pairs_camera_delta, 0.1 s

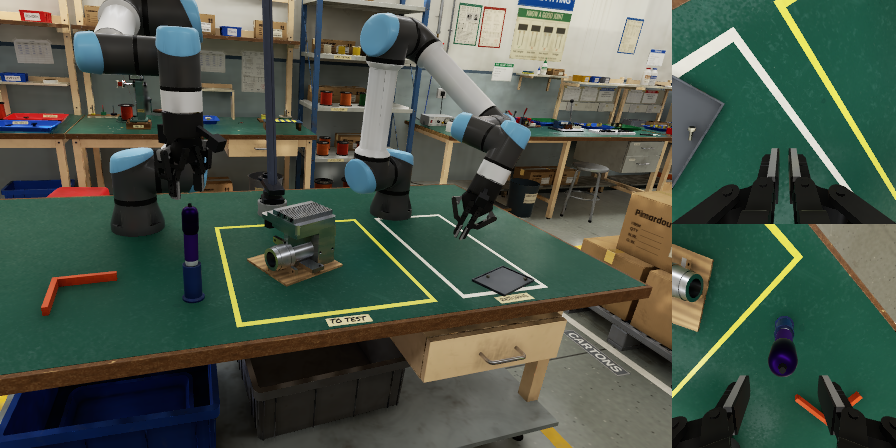R -304 -79 923, -6 93 36, -45 30 -84, 59. L 334 16 1198, -41 88 25, -88 -45 15, 8. Camera 544, 7 -93 -36

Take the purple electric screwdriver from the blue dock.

R: position x=+0 y=+0 z=+0 rotation rx=-0.2 ry=-0.2 rz=+0.2 | L: position x=+48 y=+19 z=-6 rotation rx=+4.6 ry=-5.7 rz=-8.0 grip=+1
